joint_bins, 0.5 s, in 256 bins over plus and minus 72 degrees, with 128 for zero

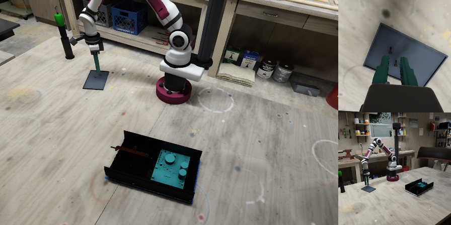R joints 82 37 109 -9 40 135, 56 -381 813, 1 0 -100, 74 67 1, 17. Camera 760 214 1432, -67 -20 -72, -36 93 8

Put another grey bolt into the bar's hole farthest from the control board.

129 129 127 128 128 127 55
